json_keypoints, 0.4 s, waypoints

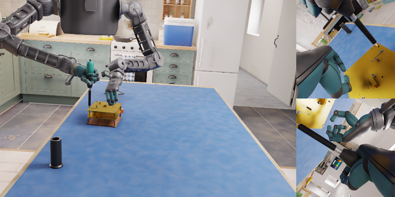R 509 -20 229, 99 1 -11, -1 100 -5, 0, tips 12 34 122, 19 38 120, 6 42 76, -10 38 73. L 466 87 101, 21 10 -97, -90 42 -14, 4, tips 17 -33 106, 18 -61 108, 7 -43 74, -10 -40 66. Base. Camera 1880 -117 567, -93 25 -28, 24 97 6
{"right": {"points": [389.7, -21.0, 242.2, 509.1, -30.4, 229.7, 508.9, -10.4, 228.7], "thumb": [12.0, 34.4, 122.4], "index": [19.1, 37.7, 120.3], "middle": [6.0, 41.6, 76.0], "ring": [-9.6, 38.1, 73.4]}, "left": {"points": [441.1, 74.4, 217.5, 455.0, 91.9, 99.0, 476.5, 81.8, 102.5], "thumb": [17.3, -33.1, 106.1], "index": [18.0, -60.8, 107.6], "middle": [6.6, -43.3, 74.1], "ring": [-10.1, -40.2, 65.8]}, "base": [0.0, 0.0, 0.000]}

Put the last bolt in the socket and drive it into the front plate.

{"right": {"points": [388.7, -23.0, 240.4, 508.0, -32.4, 227.0, 507.8, -12.4, 226.0], "thumb": [30.1, 70.2, 103.6], "index": [24.0, 15.6, 104.3], "middle": [6.5, 42.4, 71.9], "ring": [-10.1, 40.7, 65.8]}, "left": {"points": [441.3, 76.2, 217.8, 455.5, 91.9, 99.1, 476.5, 81.9, 102.7], "thumb": [17.4, -33.9, 106.3], "index": [18.0, -60.5, 107.5], "middle": [6.5, -44.2, 73.1]}, "base": [-0.1, 0.2, 0.000]}
